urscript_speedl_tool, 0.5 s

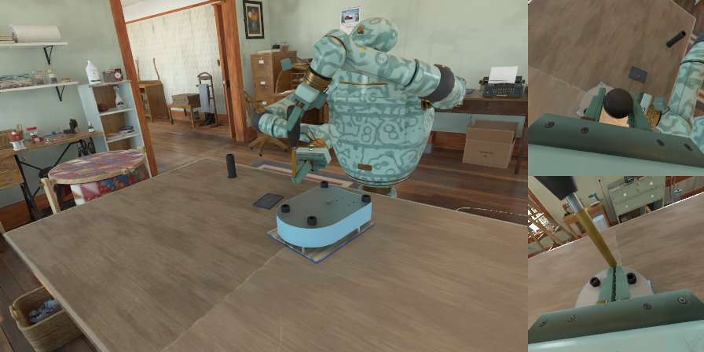R 73 352 856, -56 39 -73, -76 11 64, 3. L 65 178 830, -45 84 30, 43 -9 90, 37. Base. Camera 535, -3 37 93, 100 8 0

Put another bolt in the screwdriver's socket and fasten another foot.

speedl(in_tool([0.001, 0.004, 0.001, -0.08, 0.02, -0.21]), a=5) # right
rq_move(255) # right
speedl(in_tool([0.000, 0.000, 0.004, 0.00, 0.00, 0.00]), a=5) # left
rq_move(192) # left
set_base([0.000, 0.000, 0.000])
